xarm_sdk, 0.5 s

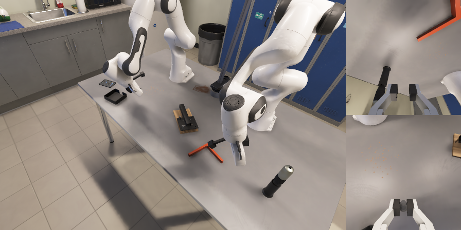R 475 -314 109, -62 17 -77, 27 96 -1, 11. L 501 420 189, -19 19 -96, -71 -71 0, 19. Camera 1023 556 841, -51 -51 -69, -72 69 2
right.set_servo_cartesian([474.8, -313.9, 109.2, -179.6, -40.0, 164.4])
right.set_gripper_position(115)
left.set_servo_cartesian([501.5, 419.9, 189.1, 180.0, 15.3, -45.2])
left.set_gripper_position(200)

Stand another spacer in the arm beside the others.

right.set_servo_cartesian([447.7, -194.2, 110.0, -179.9, -40.1, 165.7])
right.set_gripper_position(0)
left.set_servo_cartesian([501.5, 419.8, 189.1, 179.9, 15.4, -45.1])
